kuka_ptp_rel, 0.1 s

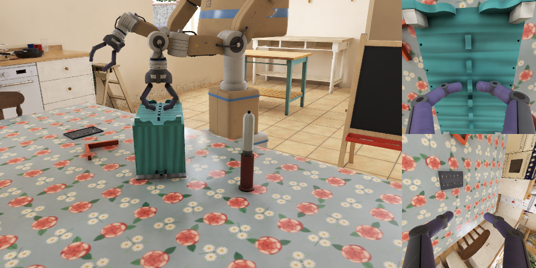R joints 27 18 -2 95 -59 -68 55, 551 -296 297, 66 5 -75, 73 18 66, 58, tips 0 -38 146, 0 37 147. L joints 33 -4 -5 67 -9 -98 -10, 479 217 184, 3 1 -100, -90 43 -3, 24, tips 0 21 130, 0 -20 130. Torso joints 678. Base. Camera 918 1269 494, -47 -82 -33, -86 50 -1

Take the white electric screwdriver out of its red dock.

R: GRIP(58.6)
L: PTP_REL {A1 -0.07, A2 -0.06, A3 0.08, A4 1.80, A5 -0.09, A6 -1.43, A7 0.01}
